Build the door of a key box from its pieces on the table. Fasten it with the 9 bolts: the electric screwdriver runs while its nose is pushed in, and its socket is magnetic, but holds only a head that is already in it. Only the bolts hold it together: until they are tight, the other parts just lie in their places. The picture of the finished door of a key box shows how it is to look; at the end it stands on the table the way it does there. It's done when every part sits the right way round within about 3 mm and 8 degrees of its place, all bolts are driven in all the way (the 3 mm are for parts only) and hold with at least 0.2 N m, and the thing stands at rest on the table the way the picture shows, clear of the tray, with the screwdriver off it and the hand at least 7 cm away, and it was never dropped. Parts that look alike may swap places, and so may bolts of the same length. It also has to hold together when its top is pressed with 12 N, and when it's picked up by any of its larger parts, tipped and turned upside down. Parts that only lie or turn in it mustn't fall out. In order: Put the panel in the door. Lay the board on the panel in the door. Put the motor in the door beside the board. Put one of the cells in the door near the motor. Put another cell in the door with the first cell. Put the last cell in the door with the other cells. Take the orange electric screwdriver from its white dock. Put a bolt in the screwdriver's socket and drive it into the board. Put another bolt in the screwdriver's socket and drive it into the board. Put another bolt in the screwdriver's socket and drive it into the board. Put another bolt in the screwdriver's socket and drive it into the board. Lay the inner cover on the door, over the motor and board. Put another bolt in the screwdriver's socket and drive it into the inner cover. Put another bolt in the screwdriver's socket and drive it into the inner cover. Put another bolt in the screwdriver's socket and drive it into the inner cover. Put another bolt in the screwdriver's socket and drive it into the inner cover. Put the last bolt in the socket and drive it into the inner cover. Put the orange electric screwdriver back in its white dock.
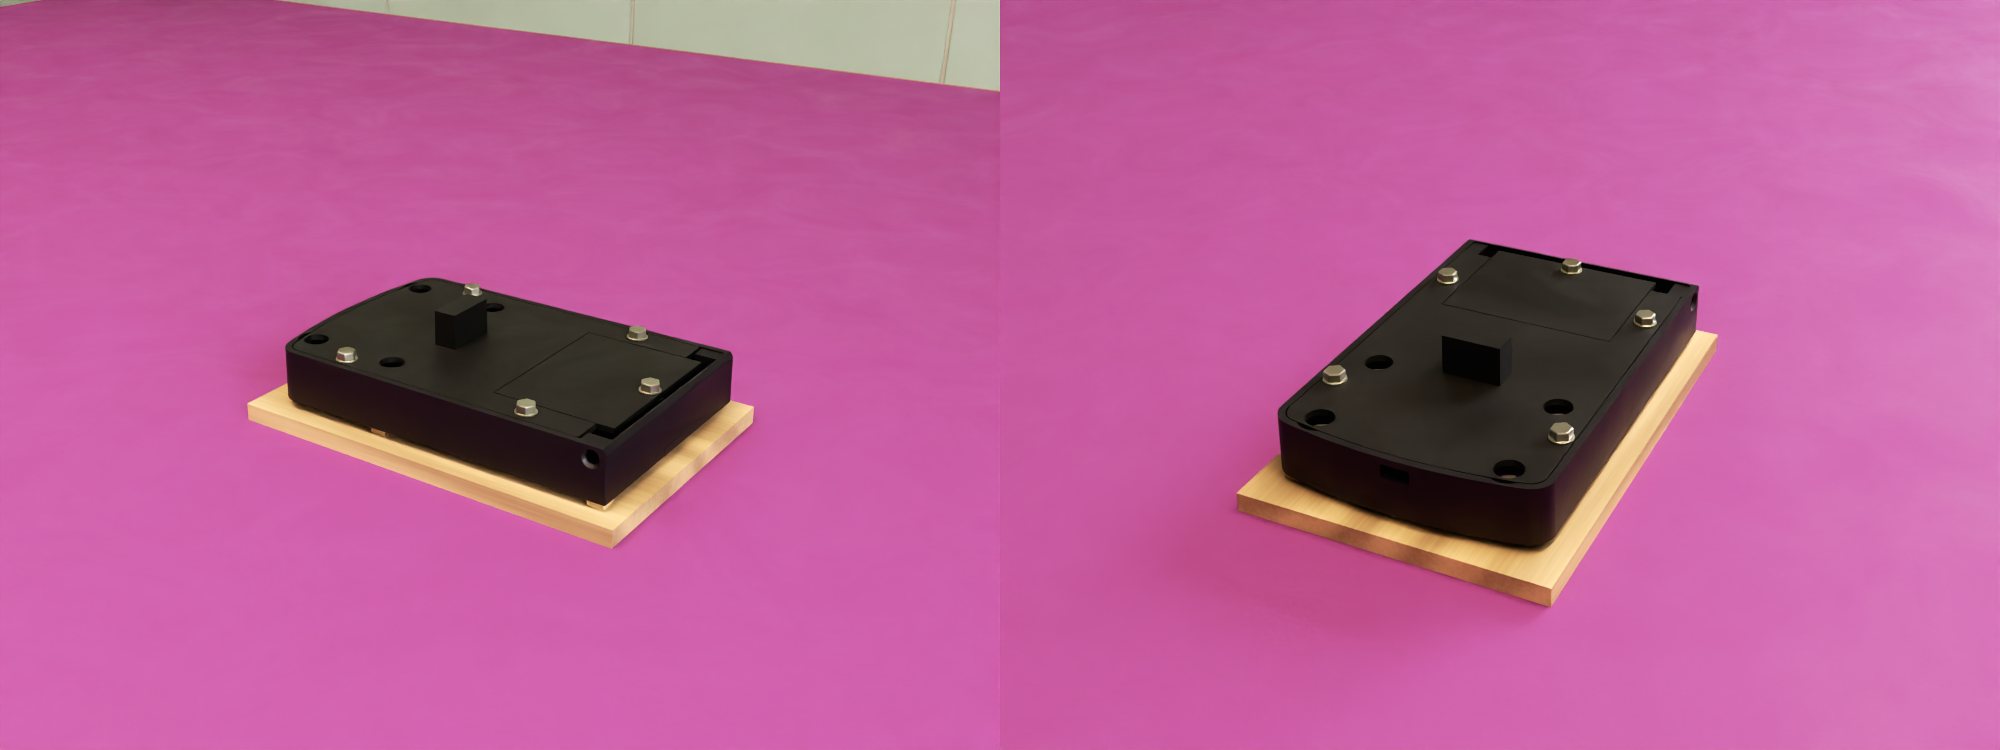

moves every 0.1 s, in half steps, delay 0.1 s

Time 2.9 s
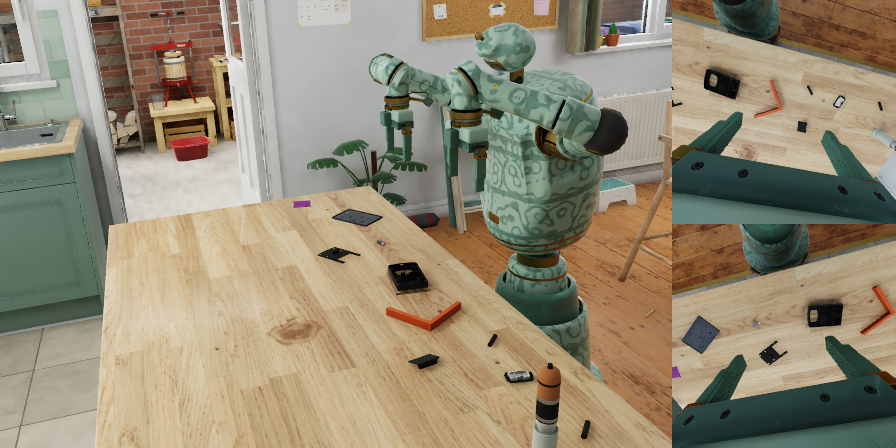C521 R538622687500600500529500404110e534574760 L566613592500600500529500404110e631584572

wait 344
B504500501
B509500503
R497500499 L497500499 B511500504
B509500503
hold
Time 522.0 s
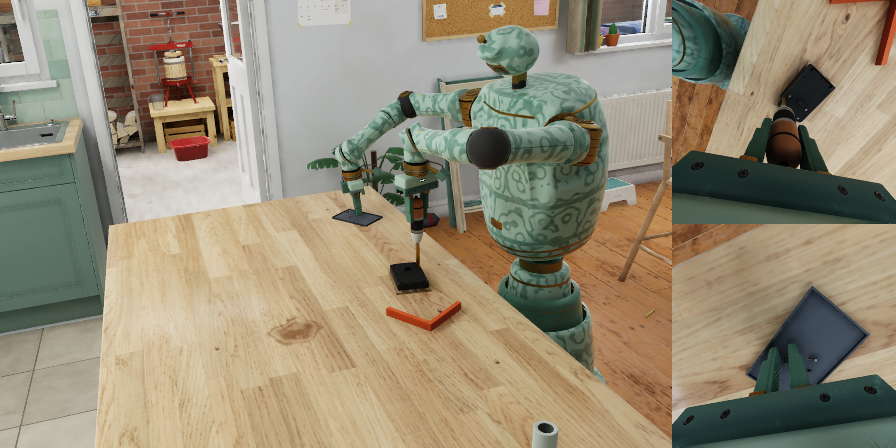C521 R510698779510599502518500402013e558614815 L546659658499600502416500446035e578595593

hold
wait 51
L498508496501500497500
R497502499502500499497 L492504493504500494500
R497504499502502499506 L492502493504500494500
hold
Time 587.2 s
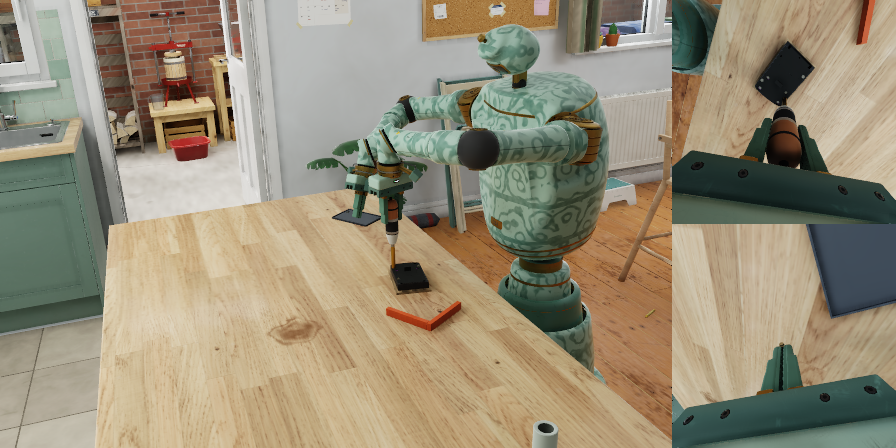C521 R507686736474591468565541564002e557618814 L529658657499600502416500446034e574597599

R514494417501446542500 Le500498500
R514492417504448543500 L502506499
R517492418507450546500 L502506499
R517492418508452547500
R515492419509454549500 L500508500
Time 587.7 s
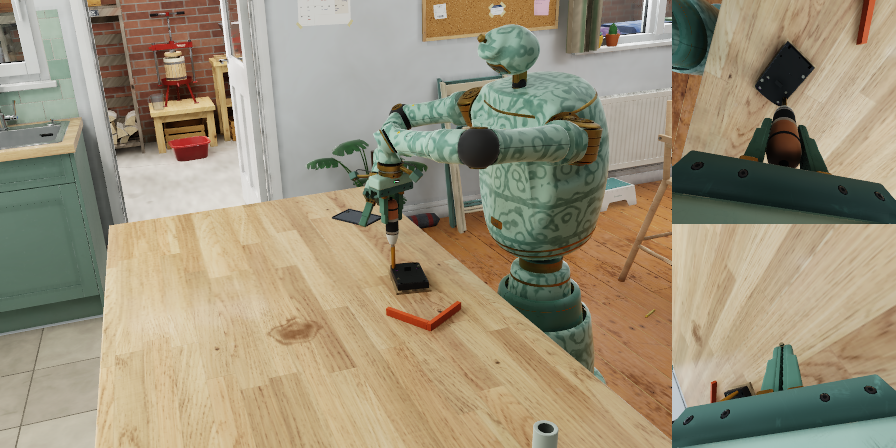C521 R511684713459579454506553585002e550624806 L530658657499600502416500446034e574596599

R514492421512456550500
R516492420513458552500 L500508500
R516490420515460553500
R517492422515462553500
R515494428516466550500
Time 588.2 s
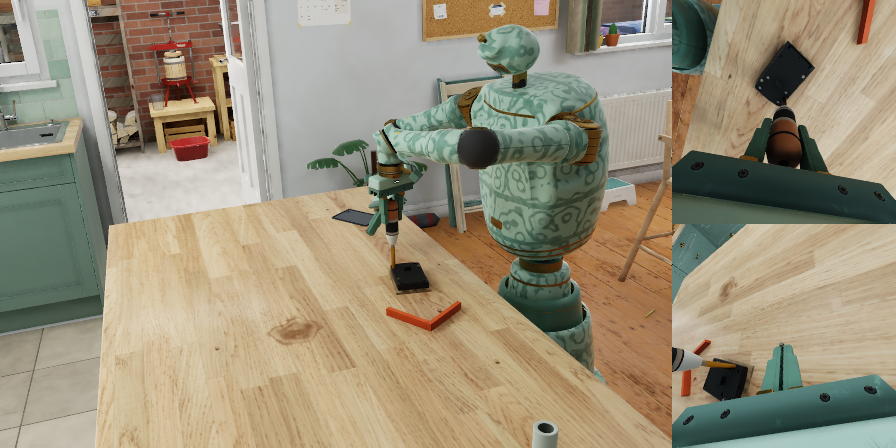C521 R516682691447562442449531580002e543634793 L529659657499600502416500446034e574596599

R512494440513474543500
R507496461508484529500 L501506497
R503498479505492515500
R501498488504496507500
R500498496502498504500 L500508500
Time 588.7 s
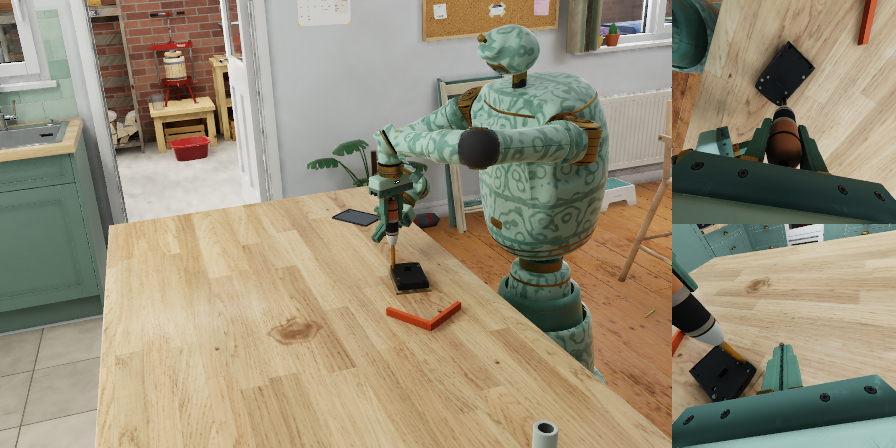C521 R518680677441549436427501568002e540640782 L530659656499600502416500446034e574596599

hold
R500500500
hold
hold
hold
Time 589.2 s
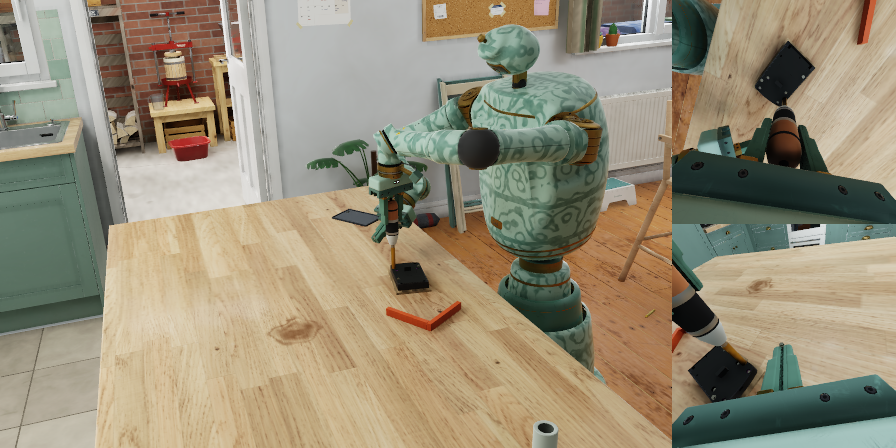C521 R518680676441549436426500568002e539640781 L530659657499600502416500446034e574596599

hold
L500506500499500503500
L504504503496500506500
L509500504494500510500
L513498509493500513500
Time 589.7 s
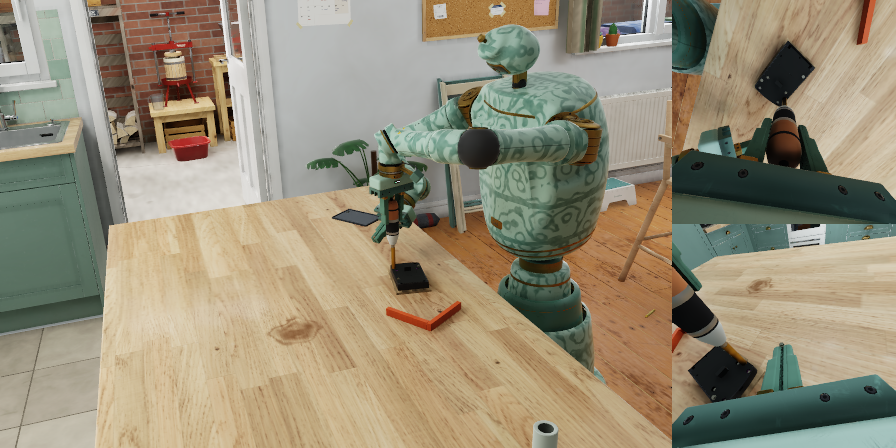C521 R518680676441549436427500568002e539640781 L530659657497600501416499446034e574596599

L518498509492500515500
L519500511490500516500
L519502511488500517500
L520502512488502517500
L520504512488500517500
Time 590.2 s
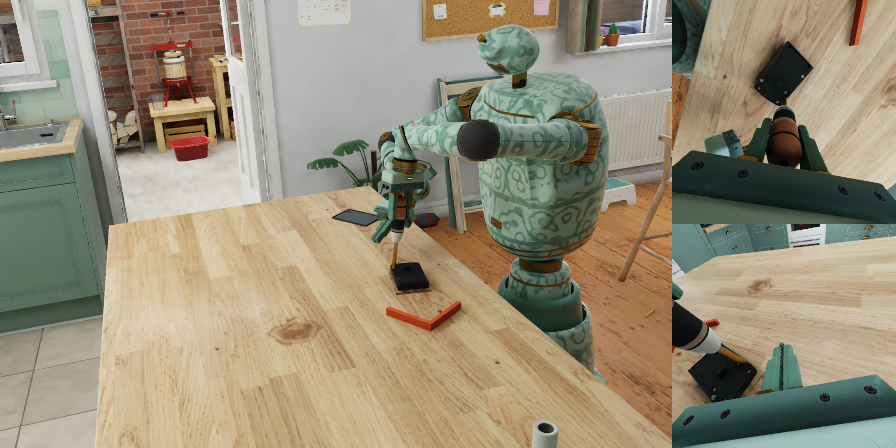C521 R518680676441549436427500568002e539640781 L535658660484598493417482447034e575591600

L520504512488500517500
L517504512490500516500
L515504508491500513500
L513502507494500510500
L506498504496502506500
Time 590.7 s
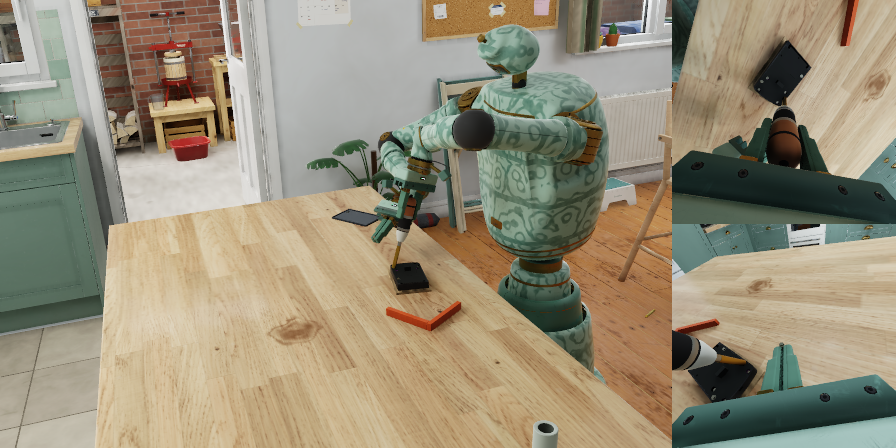C521 R518680676441549436427500568002e539640781 L540660663469594483421465449034e573587605

L503494501
L498486496502500499500
L493478495504500494500
L483466488509500487500
L476456488514500479500
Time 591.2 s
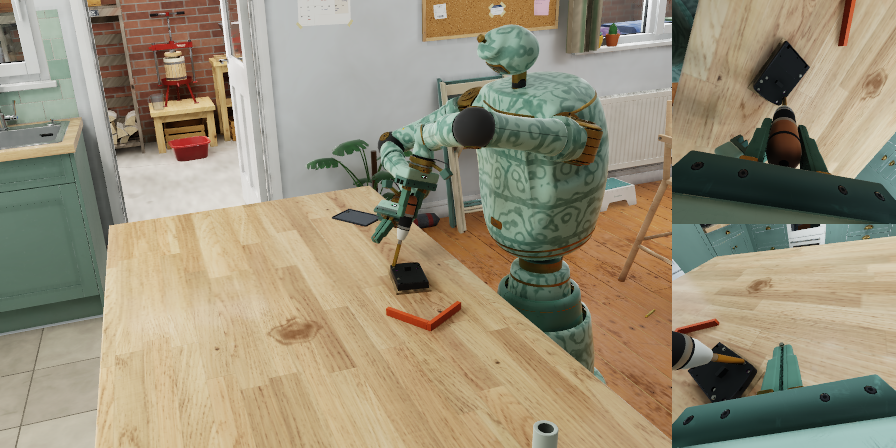C521 R518680676441549436426500568002e539640781 L540658663470594484421466450034e573586605

L465446493518500473500
L460436505520500470500
L461436520525500470500
L461438533526500471500
L451448536523500475500
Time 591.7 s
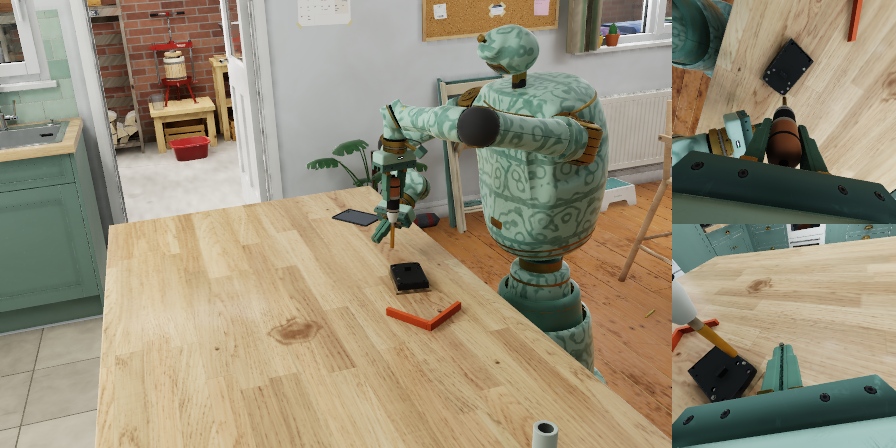C521 R518680676441549436427500568002e539640781 L530643663496600503416498446034e575585603

L438460533521500478500
L437488523512500487500
L442510514
L461514506
L479508502e491520522
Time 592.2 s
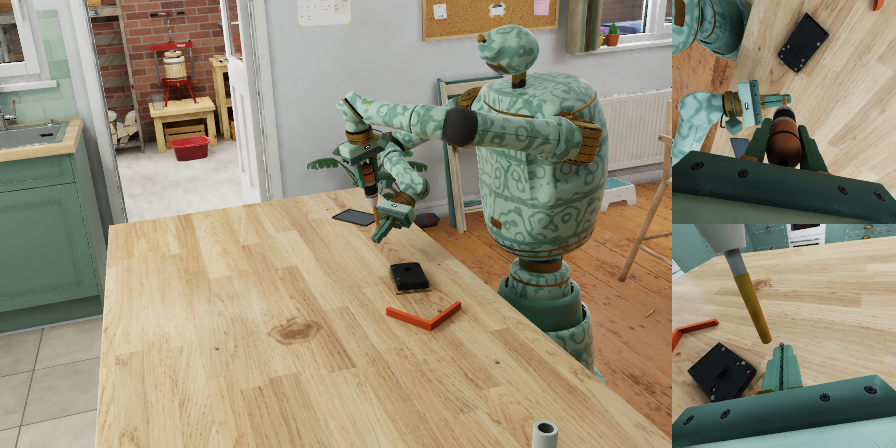C521 R518680676441549436427500568002e539640781 L515637670513598517417521448034e567589620

L489504501
L494502501500498500500
hold
hold
hold
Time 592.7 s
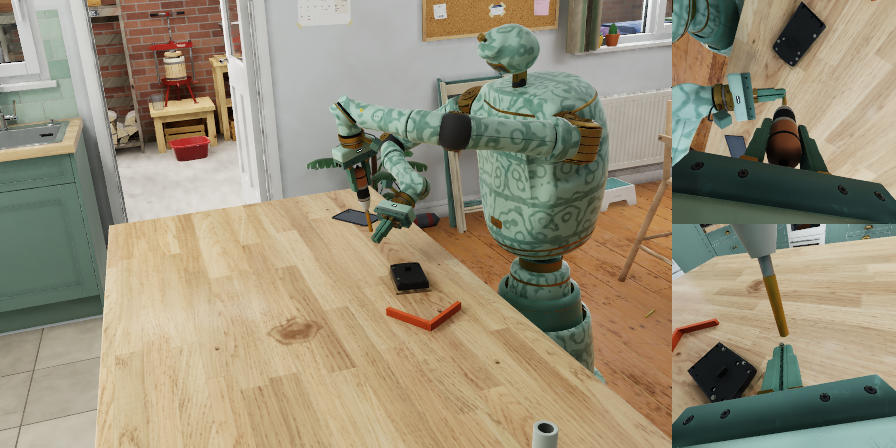C521 R518680676441549436427500568002e540640781 L511638671513598517417520448034e566592624

hold
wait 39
L504500498
L507508496
L509512495
L507512496
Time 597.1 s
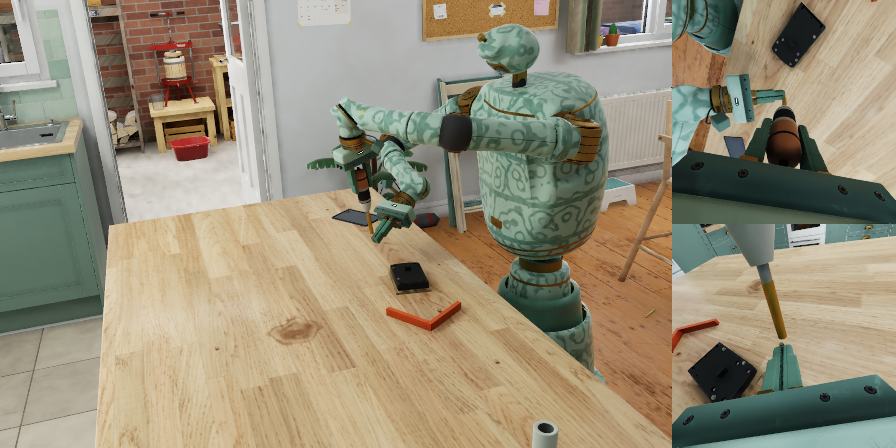C521 R518680676441549436426500568002e540639781 L512640670512598517417520447034e566592623

L505508497
L504504498
L503502501
hold
L501500502
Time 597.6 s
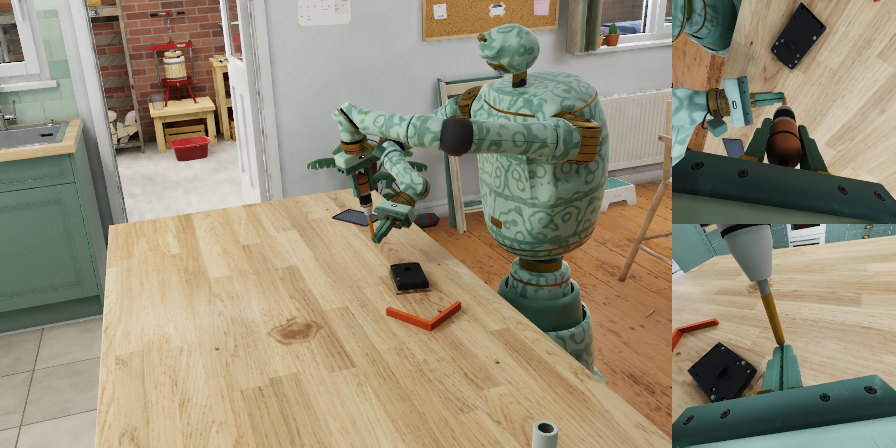C521 R518680676441549436427500568002e540640781 L512642669513598517417520447034e566594621

L501500502
hold
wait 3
L503496501
L504492503
L504492503
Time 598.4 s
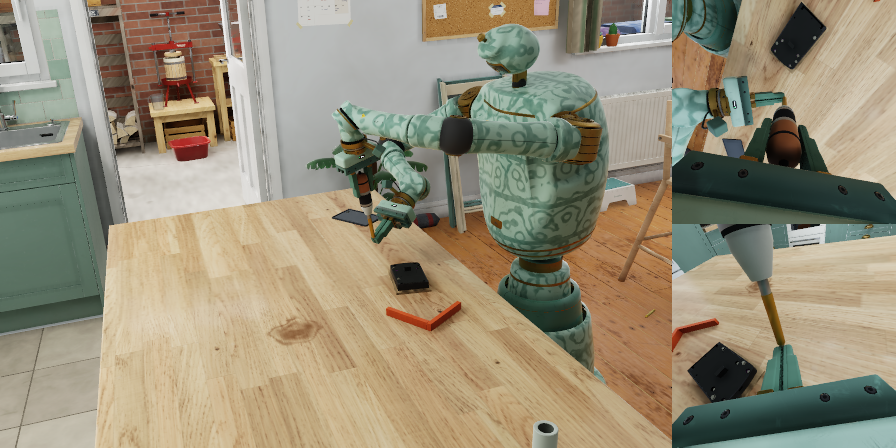C521 R518680676441549436427500568002e540639781 L512642670513598517417520447034e566594621

hold
hold
L503500501
hold
hold
hold
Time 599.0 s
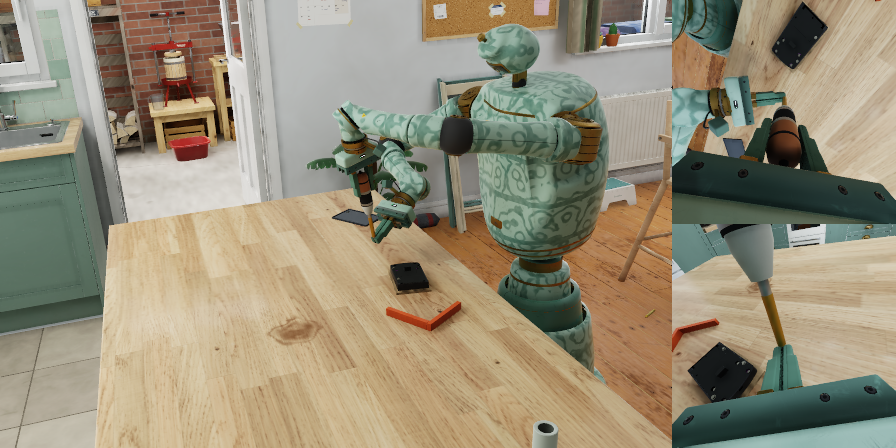C521 R518680676441549436427500568002e540640781 L513642670513598517417520447034e566594621

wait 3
L502496499
L501494497
hold
hold
L501500502
hold
L503500501
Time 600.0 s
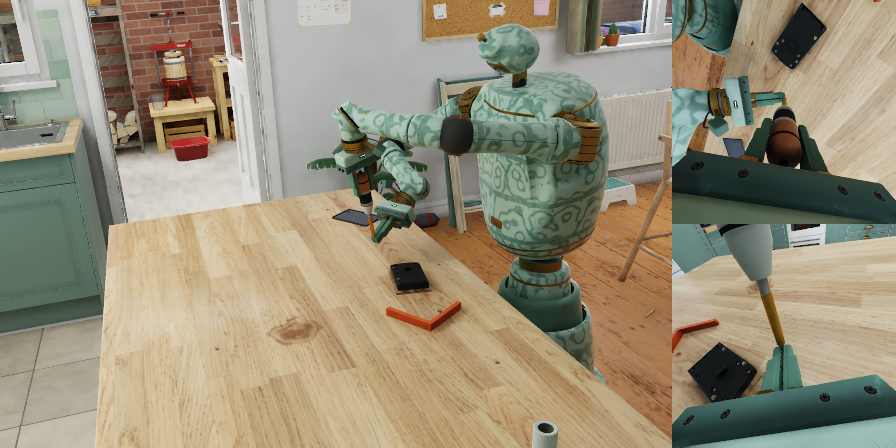C521 R518680676441549436427500568002e540639781 L512642670513598517417520447034e566594621

hold
hold
hold
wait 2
L503502501
L504506503
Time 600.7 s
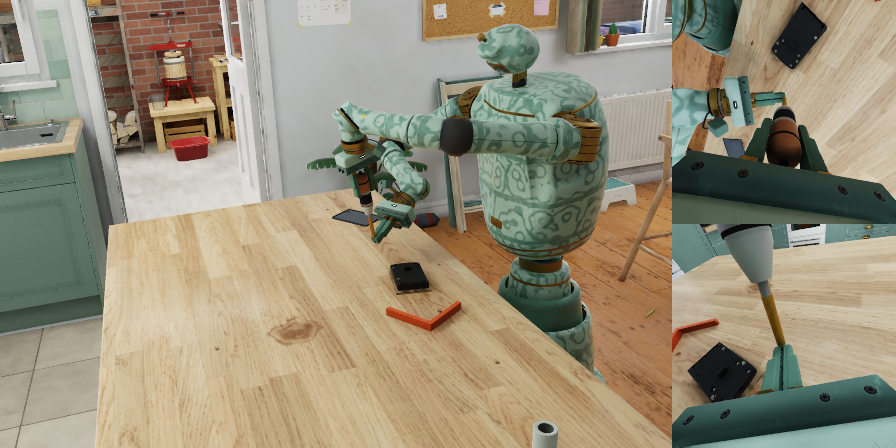C521 R518680676441549436427500568002e540640781 L513642670513598517417520447034e566594621

L504510503
L504512503
R500492500 L504510503
L505506502
hold
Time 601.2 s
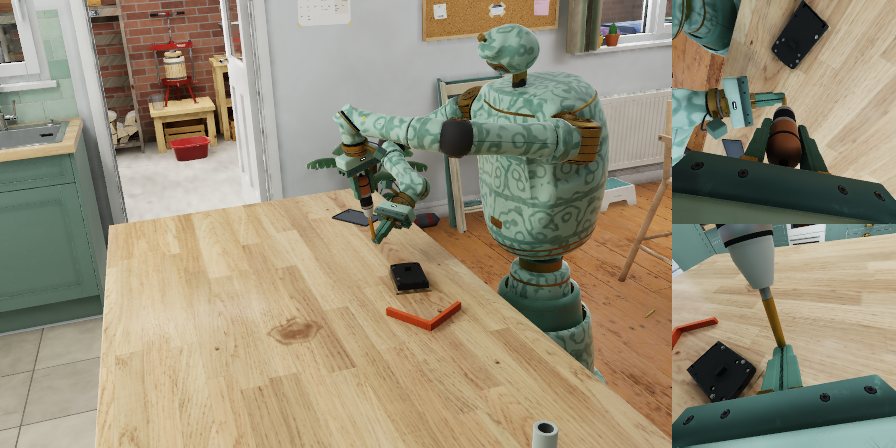C521 R518681676441550436427500568002e540639781 L513644670513598517417520447034e566595621

hold
L503500501
L503494501
L503496501
R499498498
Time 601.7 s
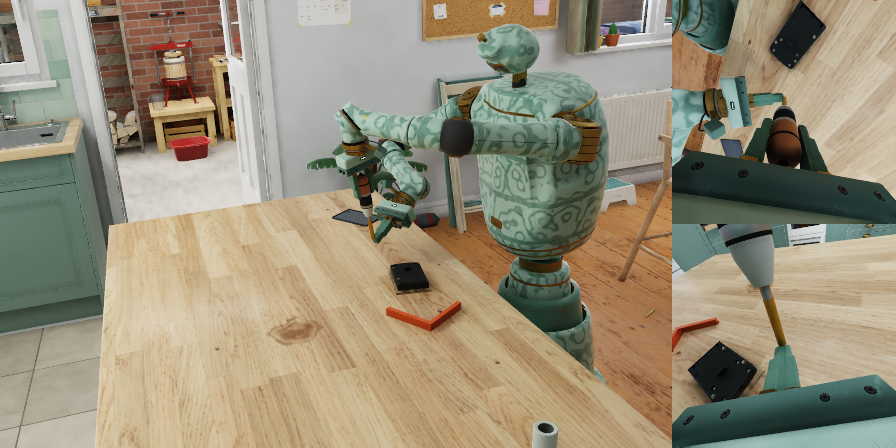C521 R518680676441550436426500568000e540639781 L513643670511598516417518447034e566594620

hold
R503498501500500500500 L502496499500500500500
hold
hold
L501498502
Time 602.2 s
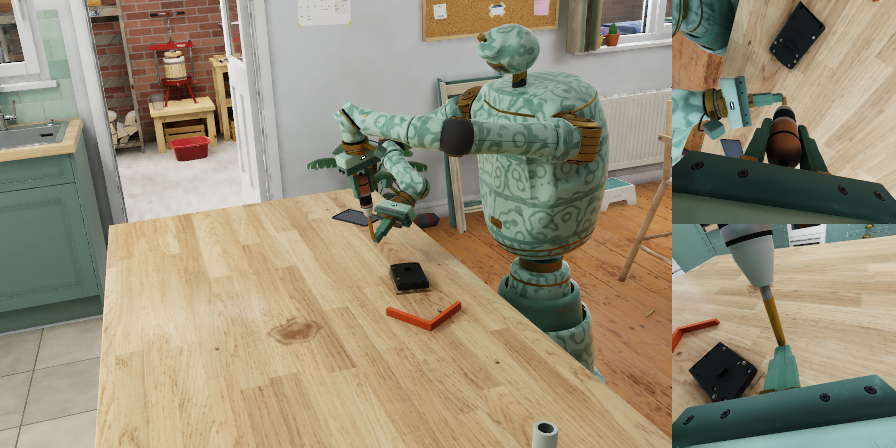C521 R518680676441550436426500568000e539639781 L513643670511598516417518447034e566594620

hold
hold
R500500500500500500514
R500500500500500500507
hold
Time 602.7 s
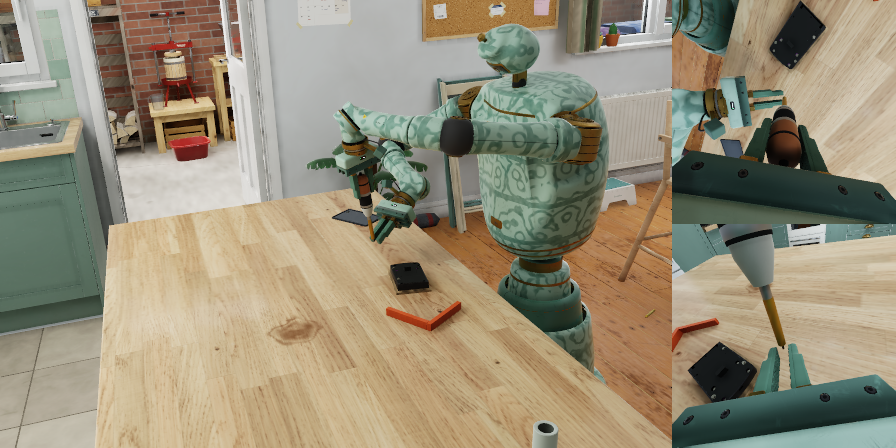C521 R518680676441550436426500568012e540639781 L512643670511598516417518447034e566594621

R503498501
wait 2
R502498499500500500511
L502492499
L500488500
L499486498
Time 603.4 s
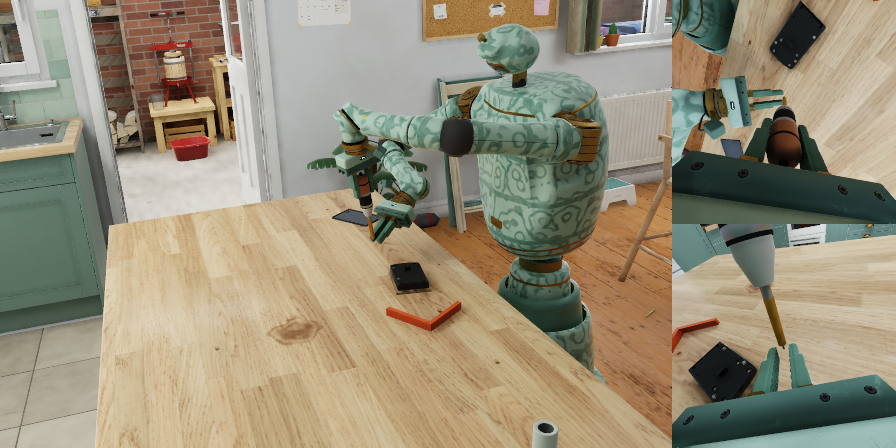C521 R518680676441550436426500568015e539639781 L512643670511598516417518447034e566594620

R501500502 L499488498
hold
hold
hold
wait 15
R506494504 L503488501
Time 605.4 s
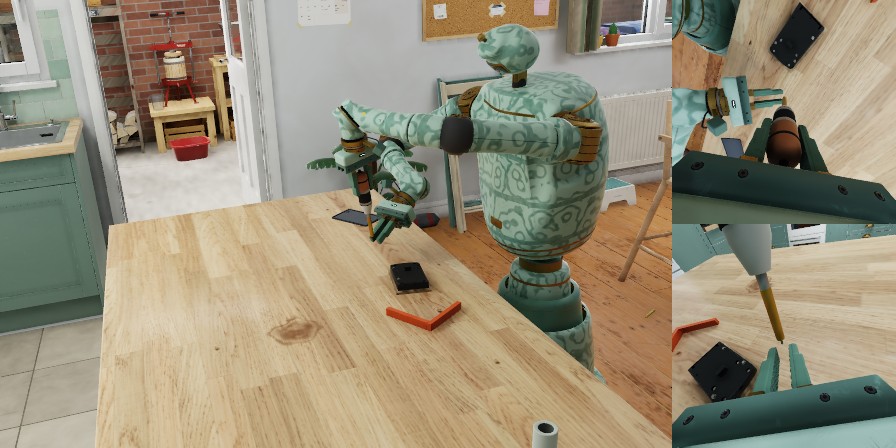C521 R518680676441550436426500568015e540639781 L512641669511598516417518447034e566593621

R513490512 L502478499
R519484529501502497500 L515478490498500501500
R523478551501504493500 L536490473496500504500
R514484572502508481500 L555502454494500505500
R495498592504514469500 L574512443494500505500
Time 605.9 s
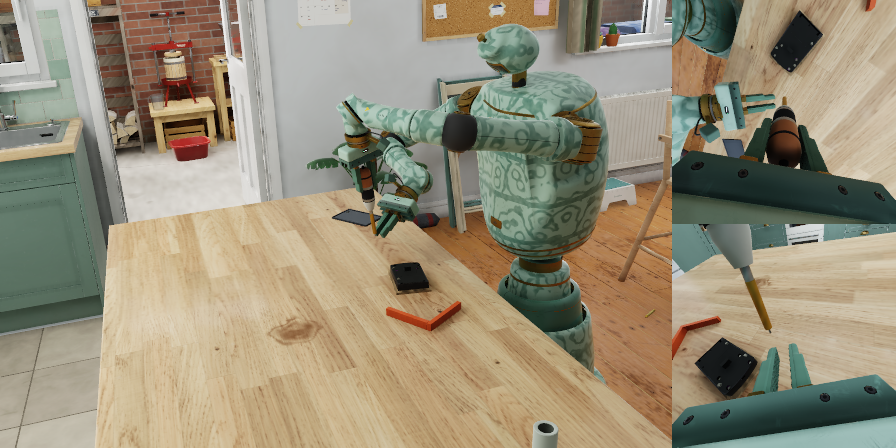C521 R522677683442551437427502569015e541637787 L515638667509598515417516447034e568591616

R482508603505518462500 L580518437492500506500
R479512605507520461500 L579520435492500506500
R478512607507522461500 L580518437492502506500
R479510609510524462500 L581518439491502505500
R479508609511524463500 L571524446491500505500
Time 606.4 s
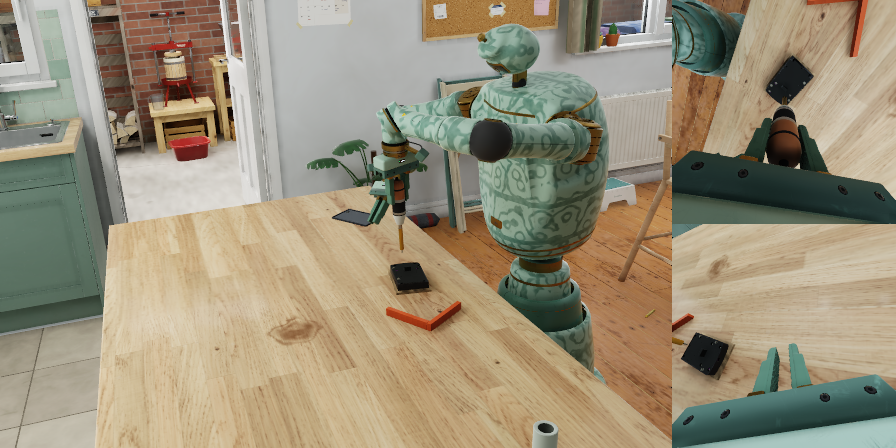C521 R518679710453572449444520580015e551622807 L536643650502600507416506446034e581590591

R478508607512526465500 L554532460493500504500
R478508607512528465500 L531532478496500502500
R477508606512528467500 L513526491
R476506608515528468500 L504516498
R479504609515530468500 L500508500
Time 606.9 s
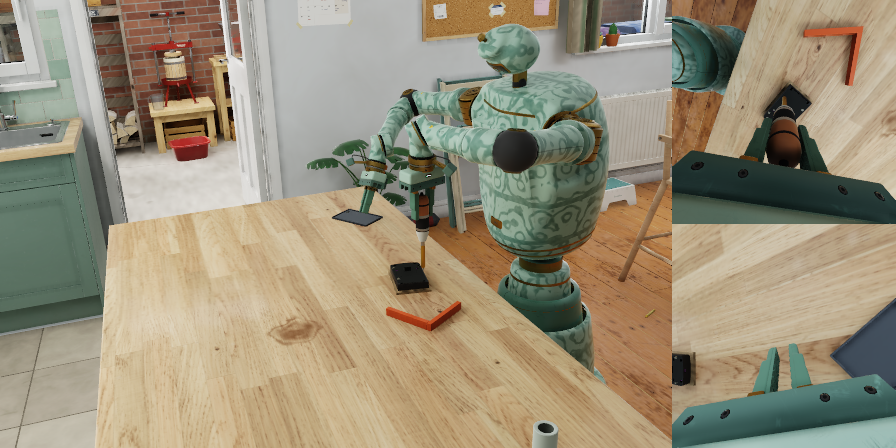C521 R512682739470590467473525593015e561612818 L548652641499600502416500446034e590594580

R480502607516530470500
R479504609520530472500
R480504611520532474500
R482504610521532476503
R483518591519526479500
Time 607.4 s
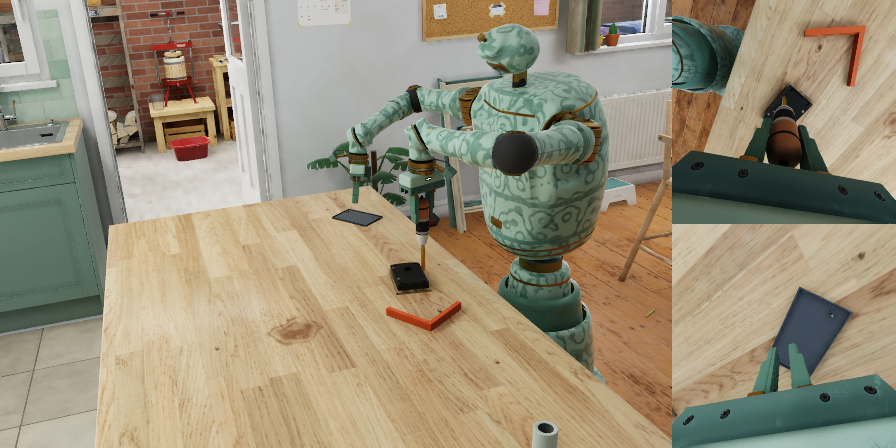C521 R506683769490599488506512599015e565610820 L548653641499600502416500446034e589595580

R488540564515518486495e478504487
R493546535510510493500
R497532513
R502520504502502499500
R502510499
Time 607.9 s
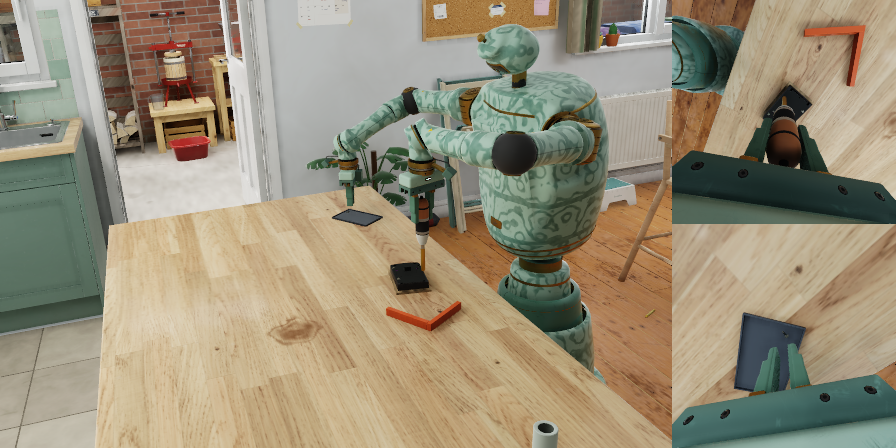C521 R503692784500600500521500598013e561611818 L548653641499600502416500446034e589595580

R500504500
hold
hold
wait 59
R502500499
R501500502500492500500 L501502502
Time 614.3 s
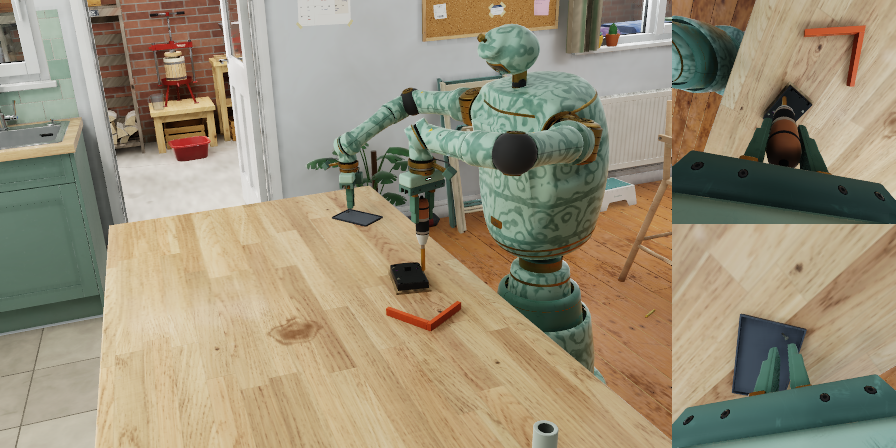C521 R503693784501600500522500598013e561612817 L548653641499600502416500446034e589595580

R501502502500482500500 L501508502
R500504504500474500500 L500508500
R499506507500468500500 L502506499
R499504507500466500500 L503504501
R500502504498464501497 L503502501
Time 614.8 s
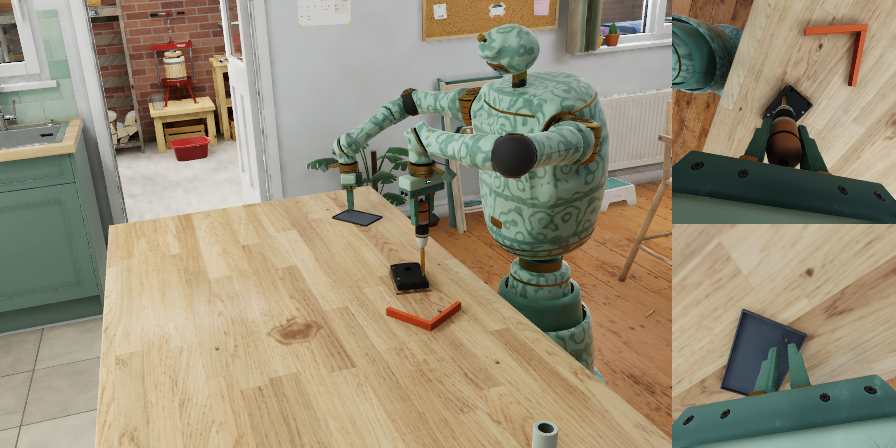C521 R503694785501600500503500600013e561612817 L548655641499600502416500446034e589596580

R498504505498464501500
R499506507501468502500 L500500500
R500510504501478502500
R501514502500488500500
R500512500
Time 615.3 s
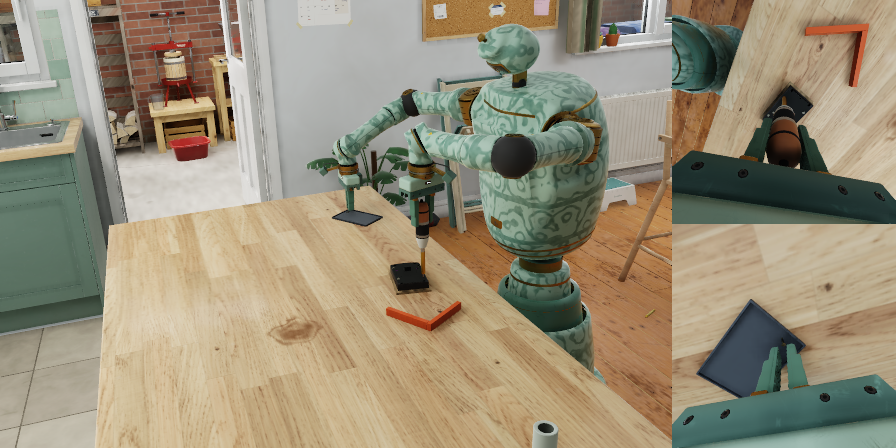C521 R502696786500600500473500596010e561613817 L548655642499600502416500446034e589596581

R500508500
R501506502
R503504501
hold
R500500500
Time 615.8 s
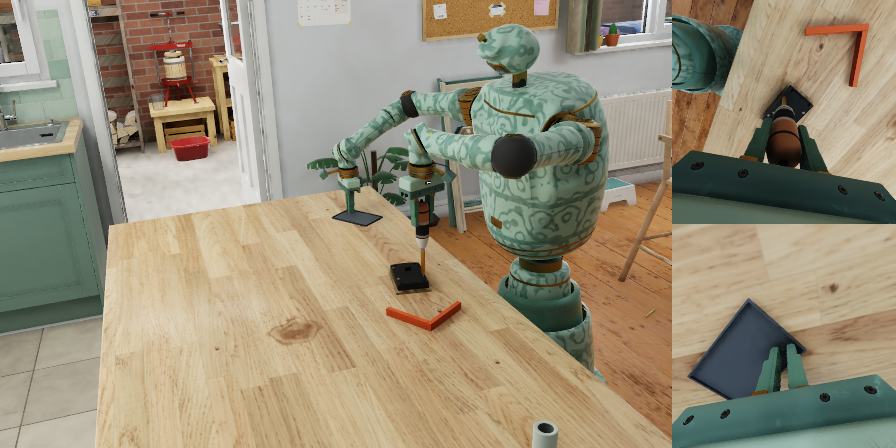C521 R502699786501600500471500596010e560614817 L548655642499600502416500446034e589596581

hold
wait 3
L503496501
L503494501
hold
L500496500
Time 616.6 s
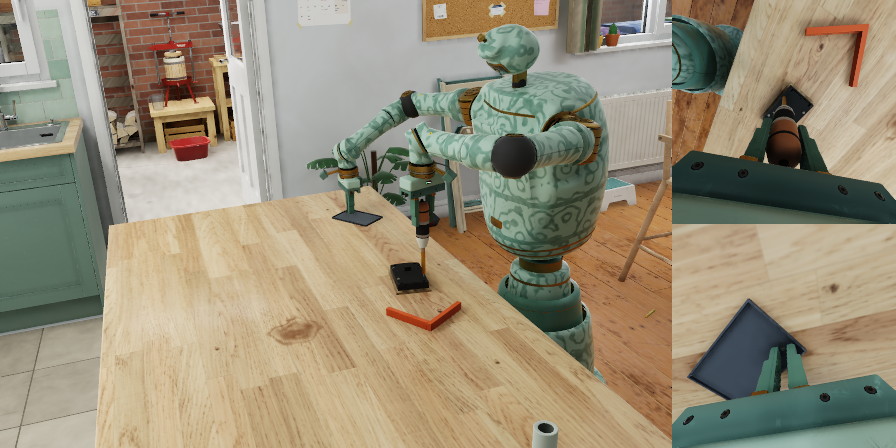C521 R502699786501600500471500596010e560614817 L548655642499600502416500446034e589596580

hold
L502498499
L502500499
hold
L501500502
L503502501
L503500501
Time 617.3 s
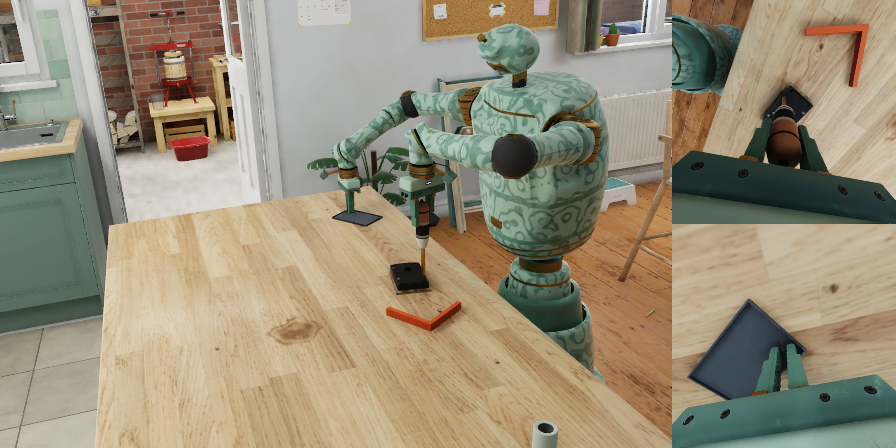C521 R502699786500600500471500596010e560614817 L548656641499600502416500446034e589596580

hold
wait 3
R502498499500500500490 L503498501
L502504499
L502508499
R501500502 L500506500
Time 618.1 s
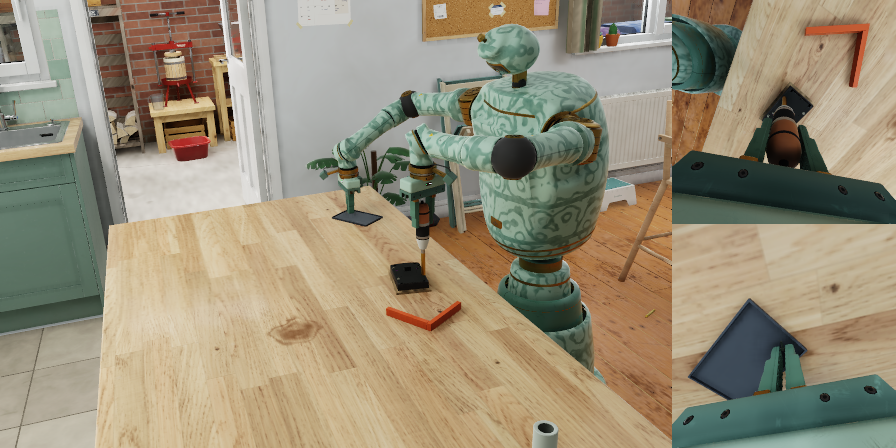C521 R502699786501600500471500596006e560614817 L548657641498600502416500446034e589597580

L500508500
L500510500
L501510502
hold
R501498497
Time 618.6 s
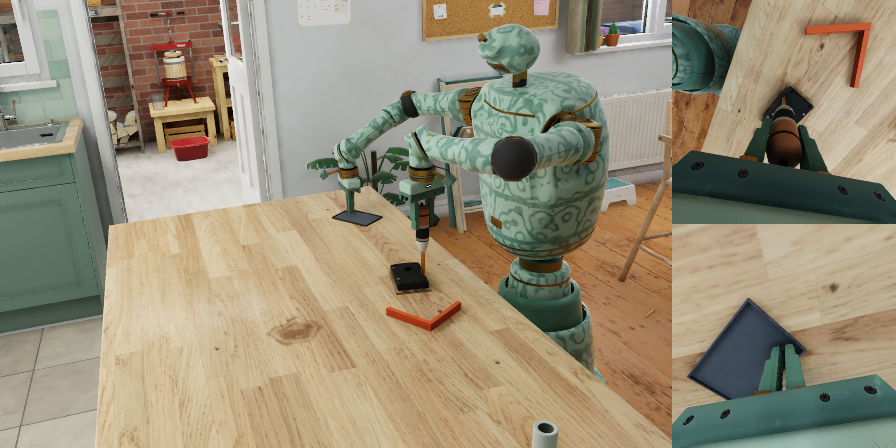C521 R502699786500600500471500596006e560614817 L548658642499600502416500446034e589598581

R505498493
R508498489
R510500488 L500508500
R509500491
hold
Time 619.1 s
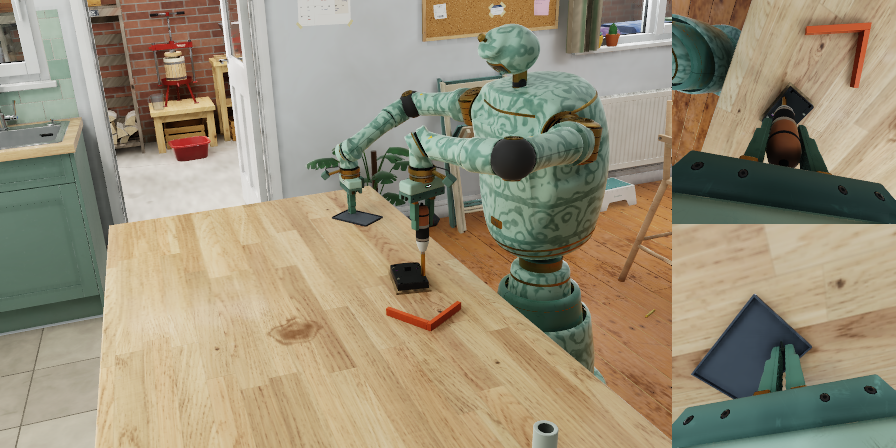C521 R504699784500600500471500596006e560614817 L548658642499600502416500446034e589598581

R502498499500500500514
R500498500500500500507 L503508501
hold
hold
hold
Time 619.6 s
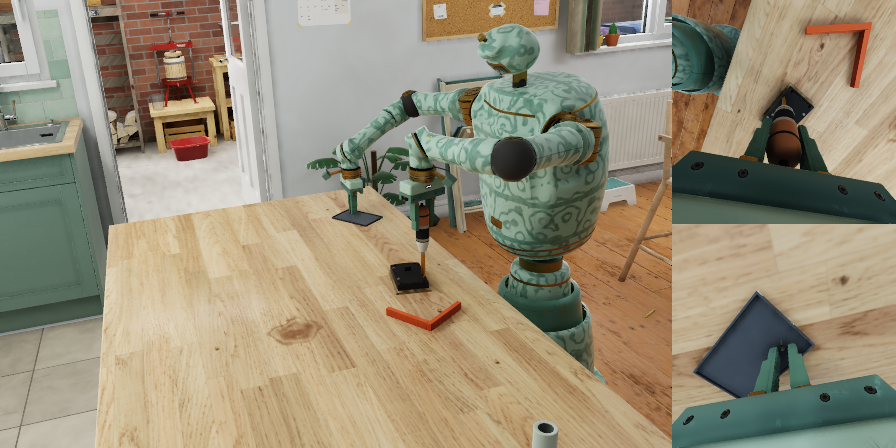C521 R504699784500600500471500596013e561614817 L548658642499600502416500446034e589598581

hold
R497500499499500503500
R489498496497500508500
R482496496496500511500
R481498494496500511500
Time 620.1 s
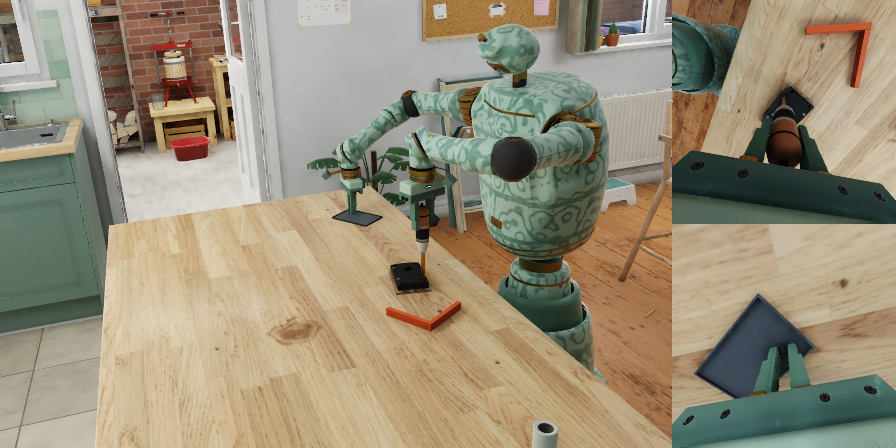C521 R503699783498600499471500596013e561614817 L548658642499600502416500446034e589598581

R486498494498500510500
R491498496 L500506500
R495498498499500503500
hold
hold
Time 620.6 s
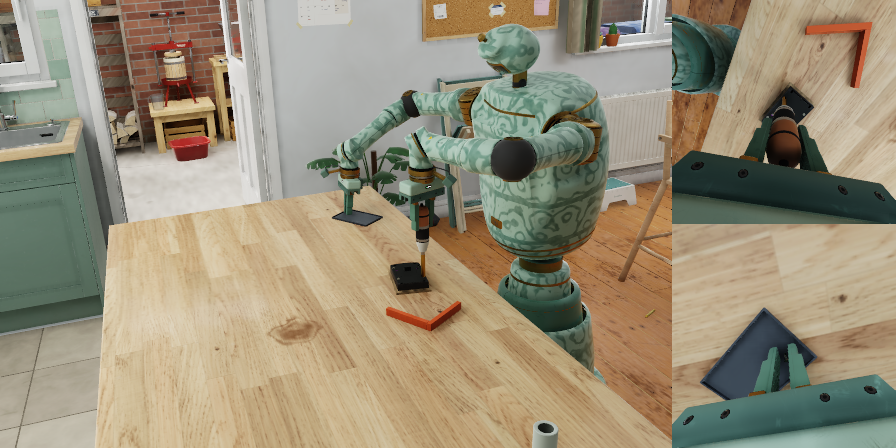C521 R500698782491600498471500596013e561614817 L548658642499600502416500446034e589598581

L501508502
hold
hold
L502506499
L502508499
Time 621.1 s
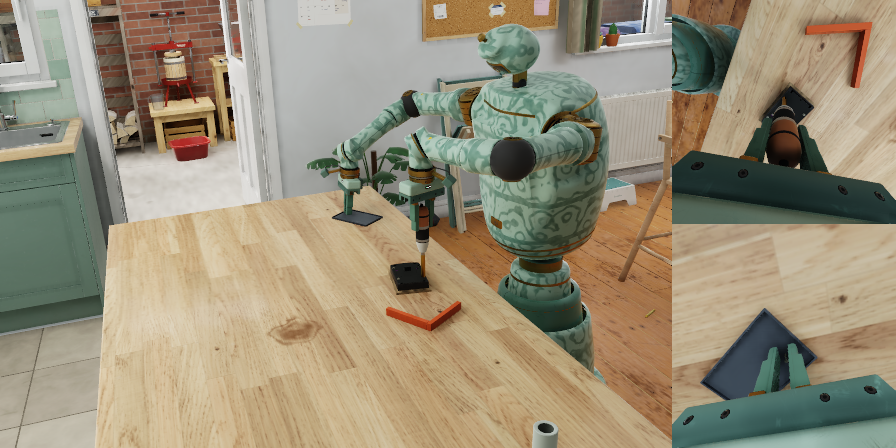C521 R500698782491600497471500596013e561614817 L548658642499600502416500446034e588598581

hold
hold
hold
hold
L502508499
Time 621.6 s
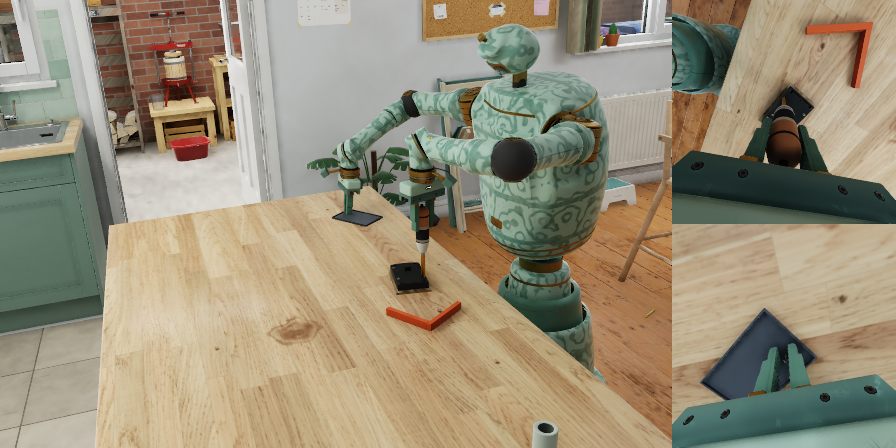C521 R500698782491600497471500596013e561614817 L548659642499600502416500446034e589598580

hold
hold
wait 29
L500506500501500497500
R500502500500502500500 L494502496504500494500
R498502501500502500497 L493500495507500492500
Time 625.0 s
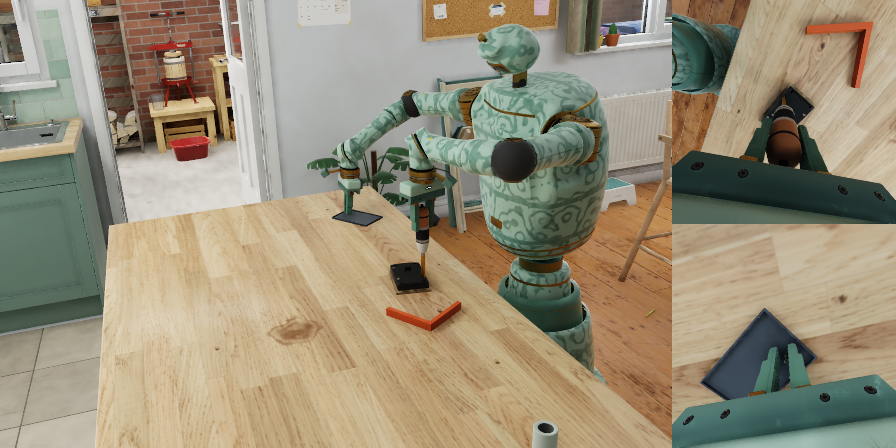C521 R500698782491600497471500596013e561614817 L548659641499600502416500446034e589598580

R498502501500504500506
R500502500
hold
R500502500500500500491 L501504502
hold
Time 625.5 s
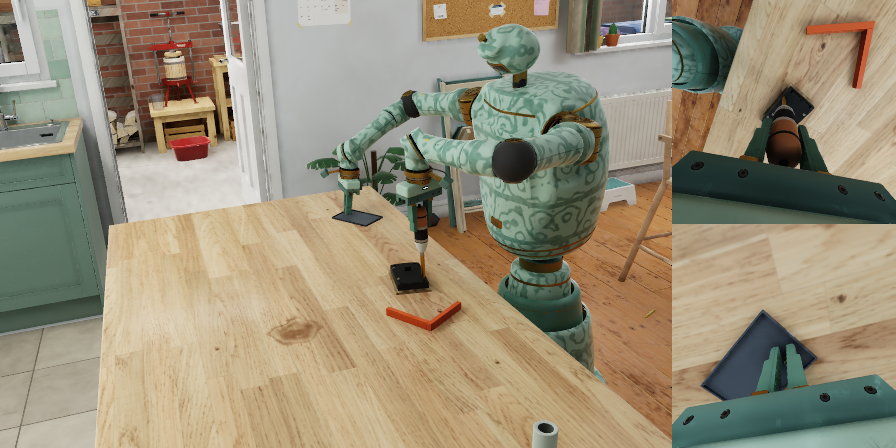C521 R499699782491600498474500596009e561614817 L547658641502600505416504446034e589599580

hold
hold
R501502502
hold
hold
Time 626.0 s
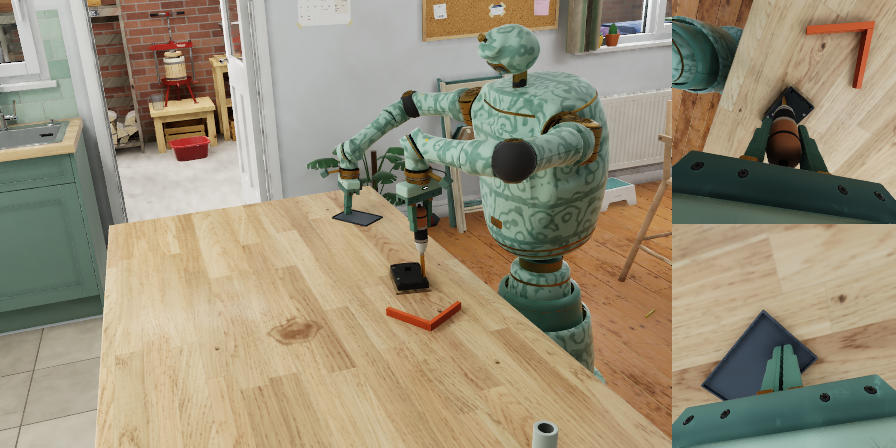C521 R499699782491600497474500596002e561614817 L547658641502600505416505446034e589599580

hold
R501498502
R501488502
R501470497498502501500 L497502499503500496500
R504446489498504501500 L490500494506500490500
R507440470493512499500 L487500491509500487500
